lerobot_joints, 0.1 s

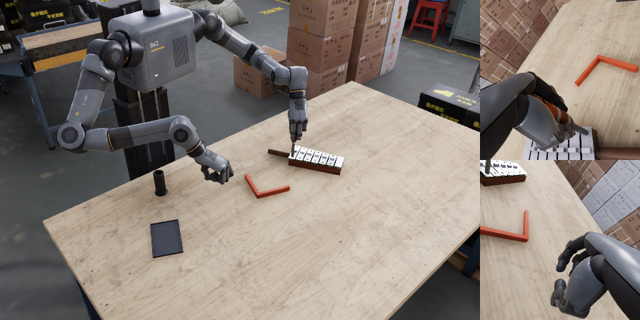R joints 8 48 -33 125 32 -63 22, 496 -157 134, 0 0 -100, 87 49 0, 3, tips 17 33 107, 25 60 109, 6 44 75, -13 41 67. L joints 11 52 -20 115 59 -64 -11, 531 232 147, -1 2 -100, -71 70 2, 20, tips 22 -27 123, 25 -63 124, 6 -63 124, -14 -43 56. Torso joints 703. Base. Camera 1245 -891 991, -53 60 -59, 75 66 -1
{"right_j1.pos": 8.4, "right_j2.pos": 48.3, "right_j3.pos": -33.0, "right_j4.pos": 124.7, "right_j5.pos": 31.8, "right_j6.pos": -63.4, "right_j7.pos": 22.1, "right_grip.pos": 3, "right_thumb_x.pos": 17.3, "right_thumb_y.pos": 32.7, "right_thumb_z.pos": 107.4, "right_index_x.pos": 25.1, "right_index_y.pos": 60.1, "right_index_z.pos": 109.0, "right_middle_x.pos": 5.6, "right_middle_y.pos": 43.6, "right_middle_z.pos": 75.1, "right_ring_x.pos": -13.1, "right_ring_y.pos": 40.7, "right_ring_z.pos": 66.6, "left_j1.pos": 10.6, "left_j2.pos": 51.7, "left_j3.pos": -19.7, "left_j4.pos": 115.0, "left_j5.pos": 59.3, "left_j6.pos": -64.4, "left_j7.pos": -10.7, "left_grip.pos": 21, "left_thumb_x.pos": 21.7, "left_thumb_y.pos": -26.8, "left_thumb_z.pos": 123.1, "left_index_x.pos": 25.0, "left_index_y.pos": -63.1, "left_index_z.pos": 124.5, "left_middle_x.pos": 5.6, "left_middle_y.pos": -63.1, "left_middle_z.pos": 123.8, "left_ring_x.pos": -13.6, "left_ring_y.pos": -42.8, "left_ring_z.pos": 56.2, "t1.pos": 702.6, "forward.pos": 0.0, "left.pos": 0.0, "turn_left.pos": 0.0}

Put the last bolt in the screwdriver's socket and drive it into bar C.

{"right_j1.pos": 9.1, "right_j2.pos": 48.0, "right_j3.pos": -33.3, "right_j4.pos": 124.2, "right_j5.pos": 32.0, "right_j6.pos": -63.6, "right_j7.pos": 22.1, "right_grip.pos": 2, "right_thumb_x.pos": 17.3, "right_thumb_y.pos": 32.6, "right_thumb_z.pos": 108.1, "right_index_x.pos": 25.4, "right_index_y.pos": 60.2, "right_index_z.pos": 108.9, "right_middle_x.pos": 5.6, "right_middle_y.pos": 43.7, "right_middle_z.pos": 74.5, "right_ring_x.pos": -13.3, "right_ring_y.pos": 40.7, "right_ring_z.pos": 66.0, "left_j1.pos": 10.4, "left_j2.pos": 51.2, "left_j3.pos": -20.5, "left_j4.pos": 113.3, "left_j5.pos": 59.5, "left_j6.pos": -63.6, "left_j7.pos": -12.0, "left_grip.pos": 5, "left_thumb_x.pos": 21.4, "left_thumb_y.pos": -59.4, "left_thumb_z.pos": 110.9, "left_index_x.pos": 24.0, "left_index_y.pos": -46.0, "left_index_z.pos": 118.5, "left_middle_x.pos": 5.6, "left_middle_y.pos": -48.3, "left_middle_z.pos": 117.3, "left_ring_x.pos": -13.4, "left_ring_y.pos": -42.3, "left_ring_z.pos": 56.3, "t1.pos": 701.8, "forward.pos": -0.1, "left.pos": 0.0, "turn_left.pos": 0.0}
